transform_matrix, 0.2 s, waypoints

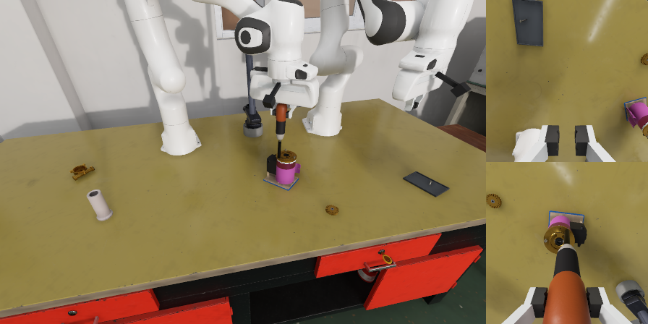R 417 2 278, -1 0 -100, -64 -76 1, 35. L 497 373 291, 1 0 -100, 38 -92 0, 14. Camera 1067 -222 563, -82 12 -56, 18 98 -4
right matrix: 0.765 -0.644 -0.009 0.417 -0.644 -0.765 -0.002 0.002 -0.005 0.007 -1.000 0.278; gripper: 0.035
left matrix: 0.924 0.383 0.006 0.497 0.383 -0.924 0.003 0.373 0.007 0.000 -1.000 0.291; gripper: 0.014

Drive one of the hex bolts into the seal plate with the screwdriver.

right matrix: 0.764 -0.645 -0.005 0.416 -0.645 -0.764 0.006 0.001 -0.007 -0.001 -1.000 0.273; gripper: 0.000
